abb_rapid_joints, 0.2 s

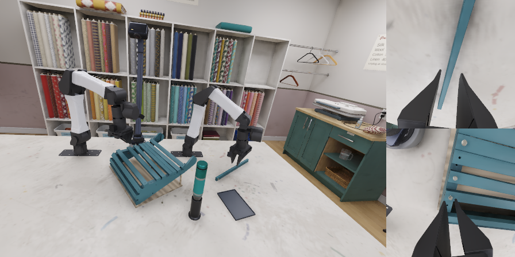R joints 63 -2 105 73 90 98, 152 -25 127, 3 6 -100, 57 82 7, 14. L joints -58 7 113 56 99 67, 229 543 49, -10 15 -98, -82 -58 0, 30. Camera 990 135 556, -91 18 -37, 15 98 11
T_ROB_R: MoveAbsJ [62.9,-1.6,104.9,72.8,90.1,97.6], vmax, fine, tool0;
T_ROB_R: g_MoveTo 14.3;
T_ROB_L: MoveAbsJ [-57.5,7.1,112.6,56.3,99.4,67.3], vmax, fine, tool0;
T_ROB_L: g_MoveTo 29.8;

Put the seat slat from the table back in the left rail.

T_ROB_L: MoveAbsJ [-57.5,7.3,113.6,55.0,99.4,67.3], vmax, fine, tool0;
